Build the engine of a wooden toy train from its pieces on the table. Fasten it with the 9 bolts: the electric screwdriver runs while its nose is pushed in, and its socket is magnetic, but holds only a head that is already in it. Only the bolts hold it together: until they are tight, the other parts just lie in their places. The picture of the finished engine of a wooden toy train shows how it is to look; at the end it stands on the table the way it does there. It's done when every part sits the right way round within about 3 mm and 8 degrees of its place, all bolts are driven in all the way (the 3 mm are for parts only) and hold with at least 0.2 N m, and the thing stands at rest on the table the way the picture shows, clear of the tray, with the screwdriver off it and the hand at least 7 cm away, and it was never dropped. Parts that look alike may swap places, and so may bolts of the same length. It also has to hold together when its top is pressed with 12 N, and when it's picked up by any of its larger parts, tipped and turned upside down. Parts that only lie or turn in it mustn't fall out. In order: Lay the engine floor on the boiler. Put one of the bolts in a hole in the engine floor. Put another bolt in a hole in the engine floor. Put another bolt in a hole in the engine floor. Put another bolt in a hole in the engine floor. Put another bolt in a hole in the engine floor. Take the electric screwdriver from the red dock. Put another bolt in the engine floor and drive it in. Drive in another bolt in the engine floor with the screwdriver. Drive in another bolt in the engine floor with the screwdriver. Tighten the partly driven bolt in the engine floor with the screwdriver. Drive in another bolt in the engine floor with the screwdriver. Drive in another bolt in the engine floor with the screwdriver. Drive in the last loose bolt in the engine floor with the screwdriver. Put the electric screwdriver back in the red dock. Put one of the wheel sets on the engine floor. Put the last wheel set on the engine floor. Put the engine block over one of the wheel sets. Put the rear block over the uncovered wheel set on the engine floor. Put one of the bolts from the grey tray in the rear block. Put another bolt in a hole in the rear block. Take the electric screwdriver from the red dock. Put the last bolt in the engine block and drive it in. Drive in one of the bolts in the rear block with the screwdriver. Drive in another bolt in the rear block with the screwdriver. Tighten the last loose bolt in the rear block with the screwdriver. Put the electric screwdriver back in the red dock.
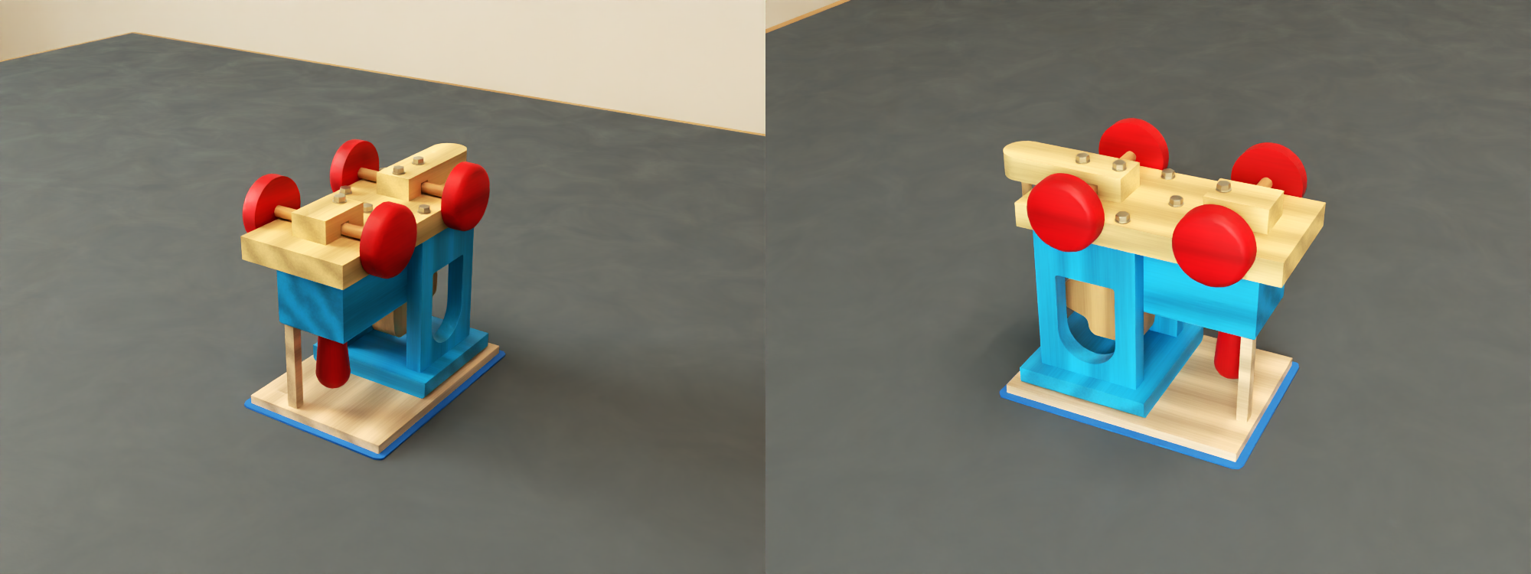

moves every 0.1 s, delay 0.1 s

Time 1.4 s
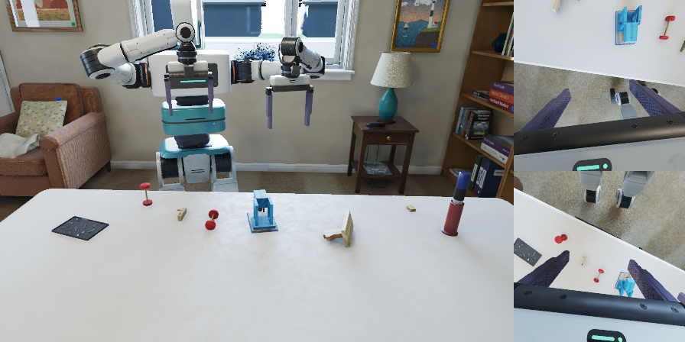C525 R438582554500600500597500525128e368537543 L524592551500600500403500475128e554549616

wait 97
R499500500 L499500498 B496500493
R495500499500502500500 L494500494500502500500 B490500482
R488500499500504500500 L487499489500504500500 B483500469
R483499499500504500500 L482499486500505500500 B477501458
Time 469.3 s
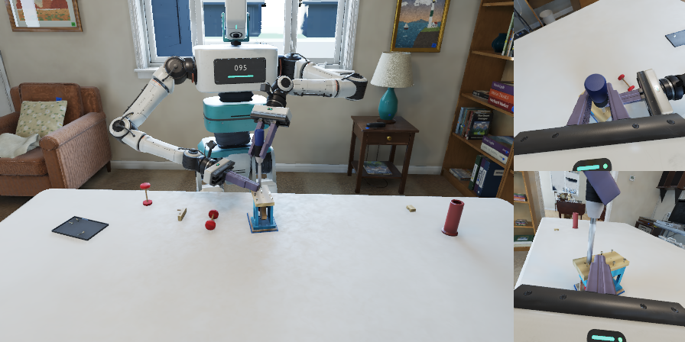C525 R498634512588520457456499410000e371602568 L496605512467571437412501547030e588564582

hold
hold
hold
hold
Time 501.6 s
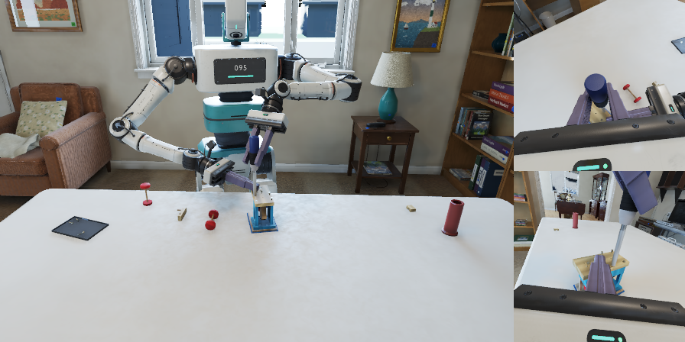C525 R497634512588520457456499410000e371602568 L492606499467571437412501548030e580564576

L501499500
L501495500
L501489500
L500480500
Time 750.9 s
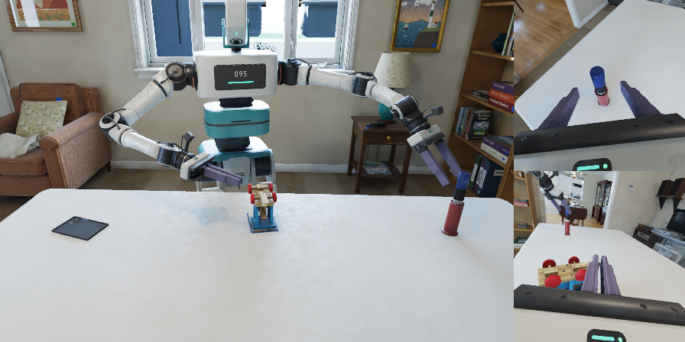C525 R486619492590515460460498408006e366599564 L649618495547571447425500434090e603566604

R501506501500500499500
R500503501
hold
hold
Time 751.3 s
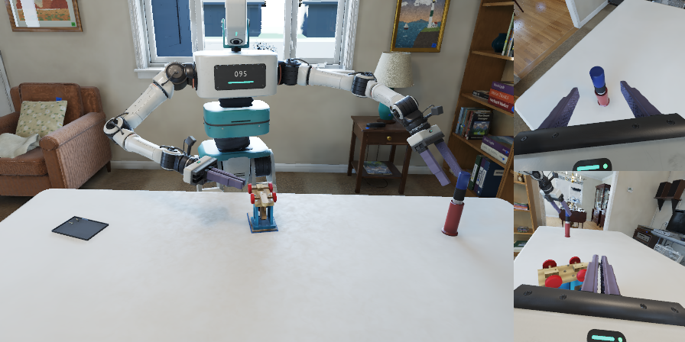C525 R486621492591515460460498408006e367601565 L649618495547571447425500434090e603566604

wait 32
R501501500
R506501502
R513502504
R519503505
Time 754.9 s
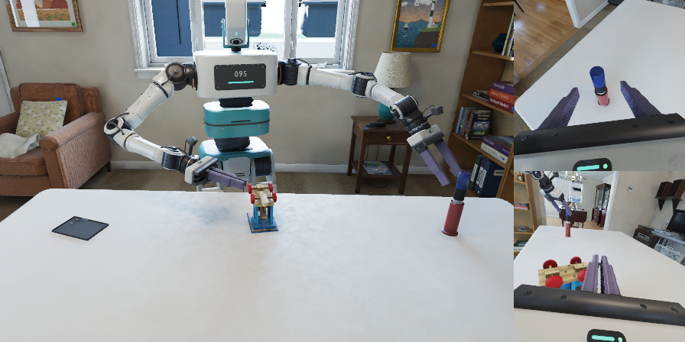C525 R489621493591515460460498408006e368601564 L649618495547571447425501434090e603566604

R522504505499500500500
R522504505499500501500
R522504505
R520504505
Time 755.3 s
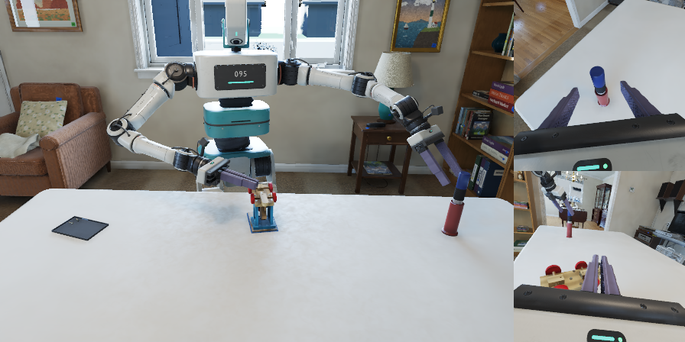C525 R499623495590515460460497408006e373600558 L649618495547571447425501434090e603566604

R516505504
R508506503
R502506501
R500504500499500500500
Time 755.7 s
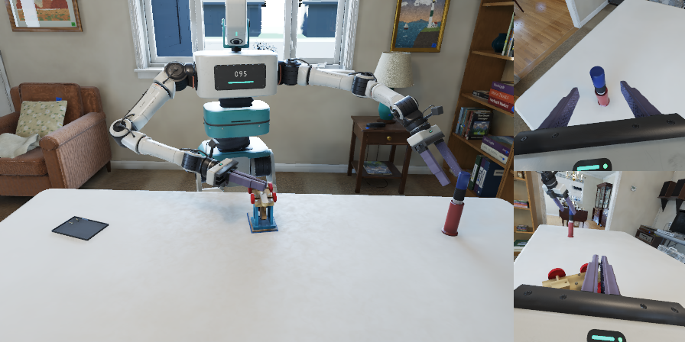C525 R503625496590515460460497408006e376601556 L649618495547571447425500434090e603566604

R500503500
R500502500
R500503500
R500503500
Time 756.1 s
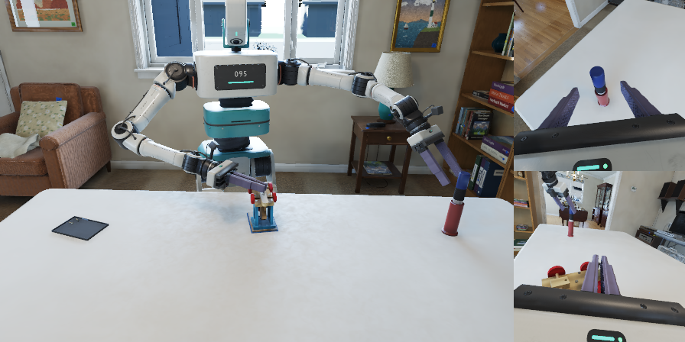C525 R503626496590515460460496408006e376603557 L649618495547571447425500434090e603566604

R499503500
hold
R500502500
R500502500
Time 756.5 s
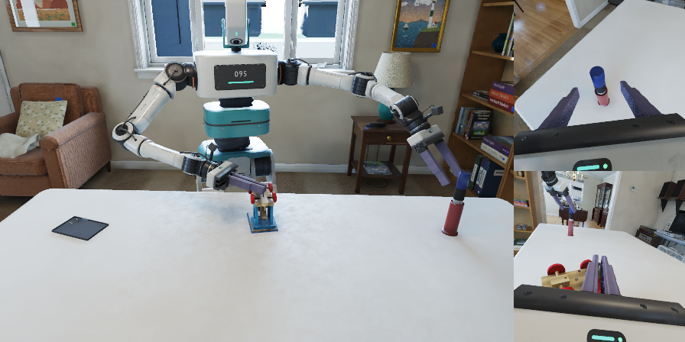C525 R503627496590515460460496408006e377604558 L649618495547571447425500434090e603566604

R500503500
hold
hold
hold
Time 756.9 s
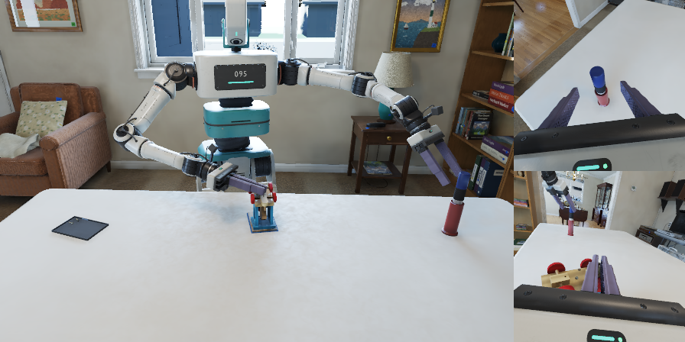C525 R503628496590515460460496408006e377605559 L649618495547571447425500434090e603566604

hold
R500500500500500500507
R500501500
R500502500500500500514
R500502500500500500506
R500501499500500500497
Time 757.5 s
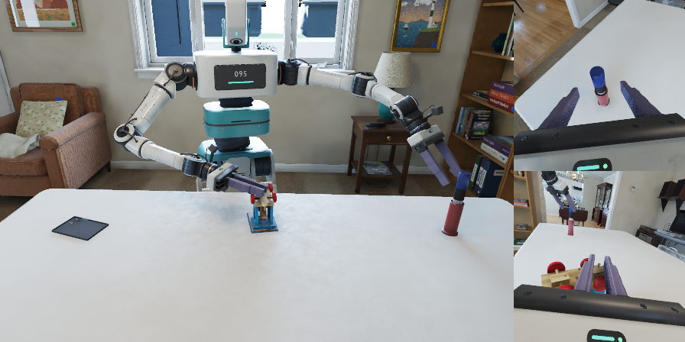C525 R503629496590515460460496408020e378606559 L649618495547571447425500434090e603566604

hold
hold
hold
R500500500500500500497
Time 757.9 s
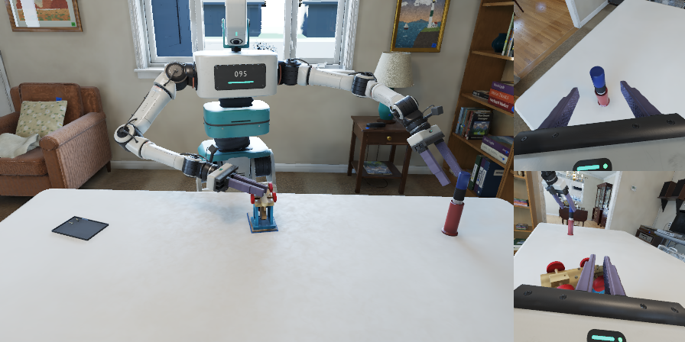C525 R503629496590515460460496408018e378606559 L649618495547571447425500434090e603566604

hold
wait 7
R500500500500500500503
hold
hold
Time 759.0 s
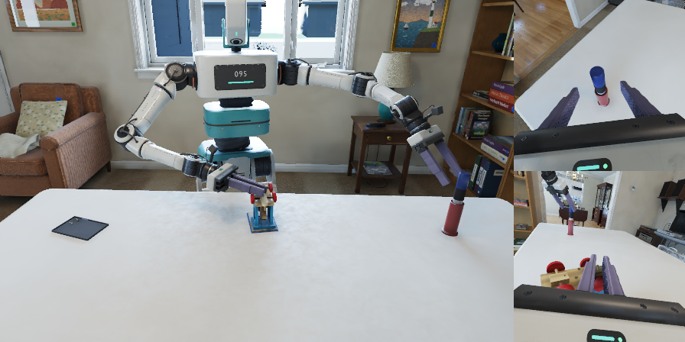C525 R503629496590515460460496408015e378606559 L649618495547571447425500434090e603566604

R500500500500500500497
hold
hold
hold
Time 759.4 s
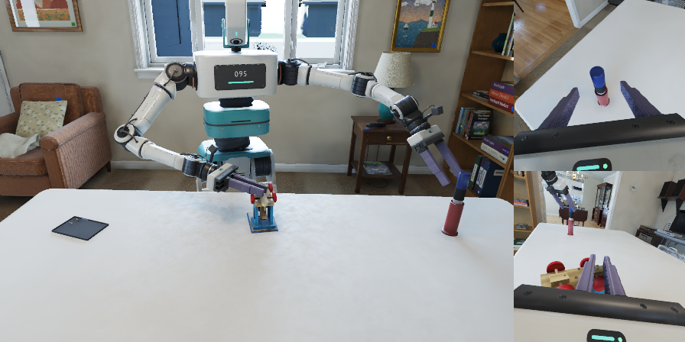C525 R503629496590515460460496408012e378606559 L649618495547571447425500434090e603566604

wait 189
R500499501
R500497501
R499491501
R497485501
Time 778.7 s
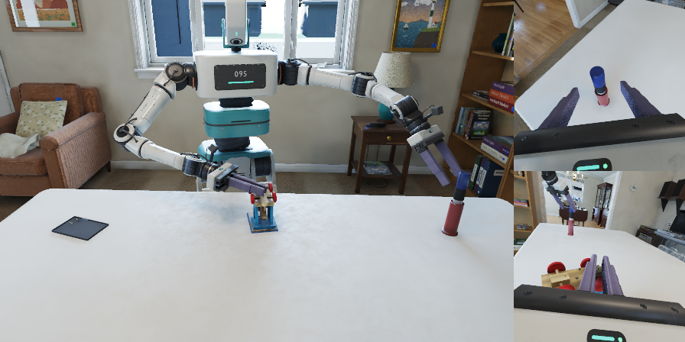C525 R503628496590515460460497408012e377604558 L649618495547571447425500434090e603566604

R490481503
R481480504501500502500
R471485505503500504500
R463493504504500507505
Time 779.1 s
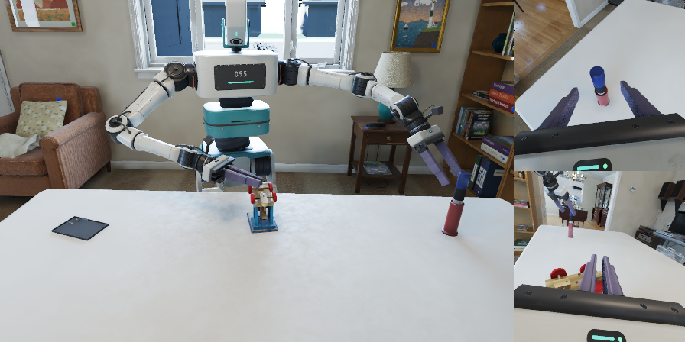C525 R497620497590517460460496409012e368589555 L649618495547571447425500434090e603566604

R458502503505500509500
R455508501506500511503
R454512500507499512500
R452512499506500512500
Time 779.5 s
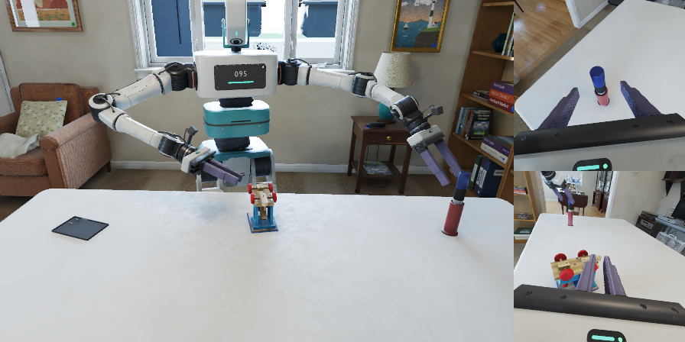C525 R478621498586533461460498409017e356571558 L649618495547571447425500434090e603566604

R451512499506500512500
R451511500507500512500
R451512499507500512500
R451512499506500512504
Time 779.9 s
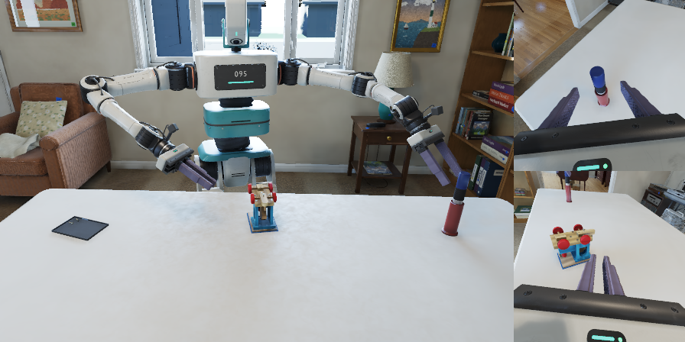C525 R456626498579551465459500409015e350560566 L649618495547571447425500434090e603566604

R450513500506500512500
R449512501506501512505
R449511501507501513500
R450511500507501513500
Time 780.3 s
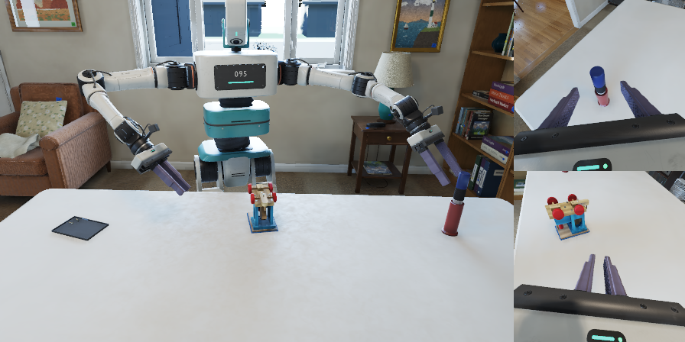C525 R434632498568567470458501409020e345559574 L649618495547571447425500434090e603566604

R451512500506500512500
R451512501506500512500
R451511501506501512500
R451509500506501512503
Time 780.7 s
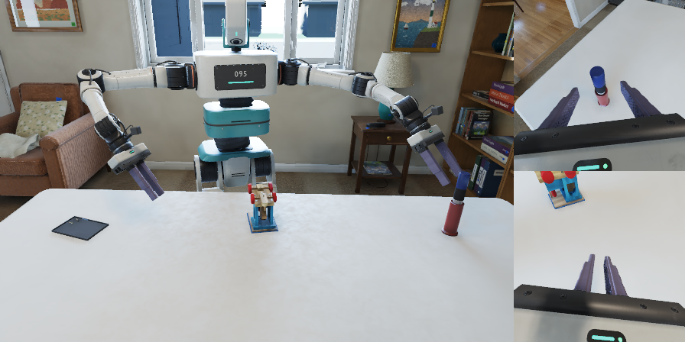C525 R412637499554581476457502410020e343559579 L649618495547571447425500434090e603566604

R450509499506501513500
R450509499506501513504
R449510500506501512500
R447509501506501512500
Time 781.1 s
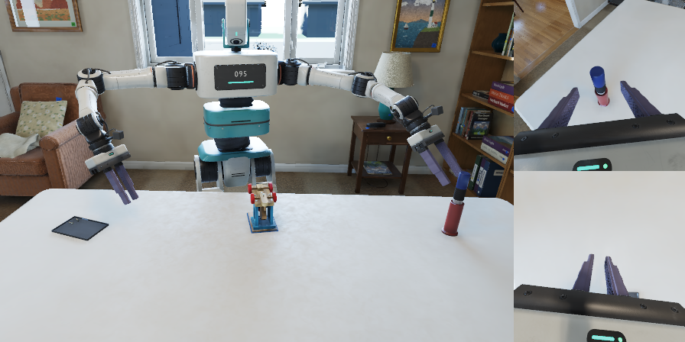C525 R390641499538591483456502410024e343558579 L649618495547571447425500434090e603566604

R447509501506501513500
R449510501506501513503
R450510500505501513500e504496490
R450509499505501513500
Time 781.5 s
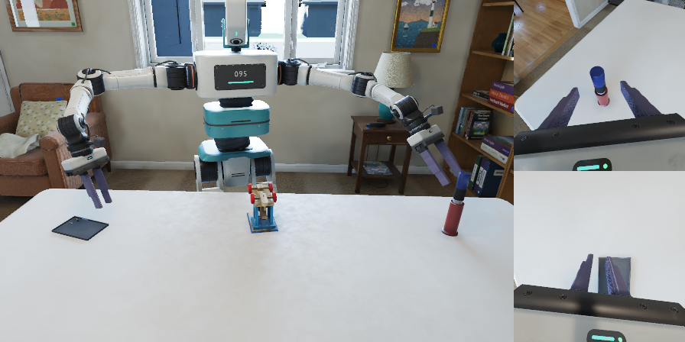C525 R367645499520598491454502411027e344558576 L649618495547571447425500434090e603565604

R453509500505501512500
R457511501505501511500
R467514500504500508500e506499487
R480520501502500506500
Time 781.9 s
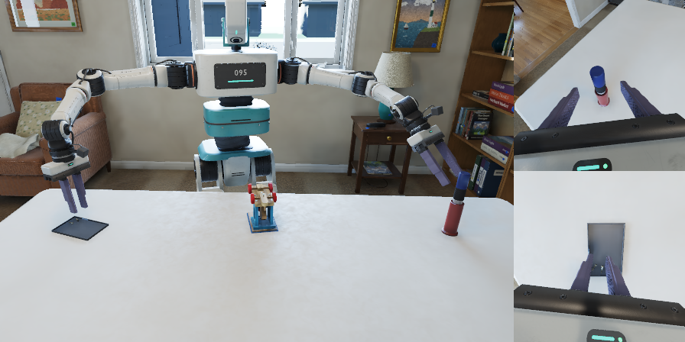C525 R347649499504600499453501412027e347558570 L649618495547571447425501434090e603565604

R490519499
R497515500
R500508499
hold
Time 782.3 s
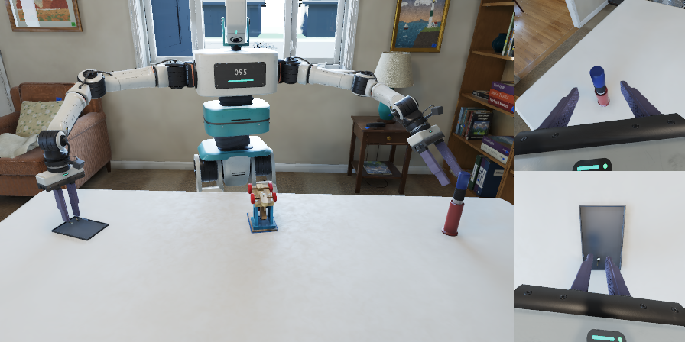C525 R344656499500600500453500412027e349559568 L649618495547571447425501434090e603565604

hold
R500500500
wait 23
R500500500501500500503
R499501501502500502500
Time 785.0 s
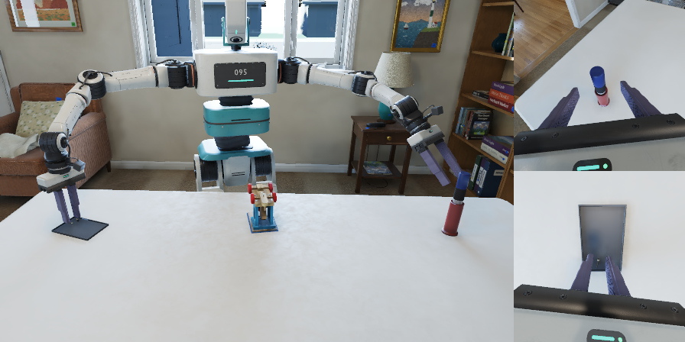C525 R344657499500600500453500412027e349559567 L649618495547571447425500434090e603565604

R498502502503500505492
R496502503505500509500
R493503504507500513482
R492504504508499516500
